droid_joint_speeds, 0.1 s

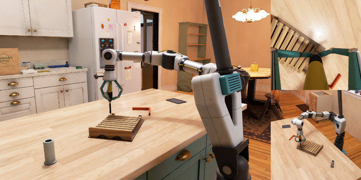R joints 118 9 -98 48 -76 92 -86, 738 20 111, 2 2 -100, 57 -82 0, 19, tips 0 -16 166, 14 8 166, -14 8 165. Torso joints 168. Base. Camera -248 780 446, 70 -69 -20, -71 -71 -1

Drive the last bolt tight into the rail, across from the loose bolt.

[0.00, 0.00, 0.00, 0.00, 0.00, 0.00, 0.00, 0.98, 0.000, 0.000, 0.000, 0.000, 0.000, 0.000, 0.000, 0.000, 0.000, 0.000, 0.000, 0.000, 0.00]
